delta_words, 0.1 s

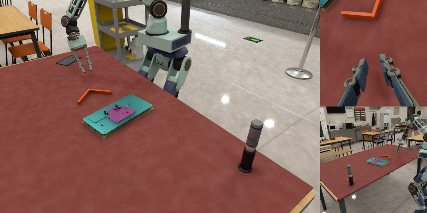R -428 600 1287, 34 80 -49, -92 17 -35, 28. Base. Camera 671, 0 56 83, 100 1 0

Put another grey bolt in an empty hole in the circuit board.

R left 30 away 39 tipaway 5 cw 3 tipleft 2 open 1
